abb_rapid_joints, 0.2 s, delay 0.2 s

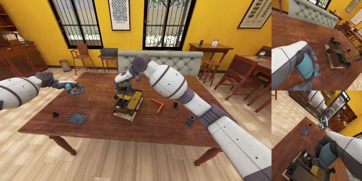R joints 86 23 -52 101 70 -78 -18, 716 89 267, 13 2 -99, 20 98 5, 22, tips 22 31 152, 34 74 153, 8 73 154. L joints 93 60 -72 61 133 -72 -3, 775 442 190, -40 -72 -56, -91 28 30, 1, tips 25 -42 133, 27 -74 135, 9 -54 93. Torso joints 453. Base. Head 0 38. Camera 216 0 663, 79 0 -62, 0 -100 0
T_ROB_R: MoveAbsJ [86.2,22.8,-51.7,100.9,69.7,-77.9,-17.8], vmax, fine, tool0;
T_ROB_R: g_MoveTo 22.2;
T_ROB_R: Set_thumb [21.7,31.2,152.4];
T_ROB_R: Set_index [34.0,74.5,153.5];
T_ROB_R: Set_middle [8.3,73.1,153.8];
T_ROB_L: MoveAbsJ [92.6,59.9,-72.1,60.7,132.6,-72.4,-3.0], vmax, fine, tool0;
T_ROB_L: g_MoveTo 1.2;
T_ROB_L: Set_thumb [24.5,-42.4,133.0];
T_ROB_L: Set_index [27.1,-73.8,135.1];
T_ROB_L: Set_middle [8.7,-54.2,92.8];
Set_torso [453.1];
Set_base [0.0,0.0,0.0];
Set_head [0.0,38.0];

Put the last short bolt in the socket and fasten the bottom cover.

T_ROB_R: MoveAbsJ [86.4,23.7,-54.1,101.8,67.3,-81.8,-13.4], vmax, fine, tool0;
T_ROB_R: g_MoveTo 7.5;
T_ROB_R: Set_thumb [24.2,52.2,146.5];
T_ROB_R: Set_index [31.2,61.5,149.5];
T_ROB_R: Set_middle [8.1,68.5,151.6];
T_ROB_L: MoveAbsJ [92.6,59.9,-72.1,60.8,132.6,-72.3,-3.0], vmax, fine, tool0;
T_ROB_L: g_MoveTo 1.7;
T_ROB_L: Set_thumb [24.6,-42.4,133.0];
T_ROB_L: Set_index [27.1,-73.9,135.0];
T_ROB_L: Set_middle [8.7,-54.0,92.5];
Set_base [0.0,0.2,0.0];
Set_head [-0.1,38.2];
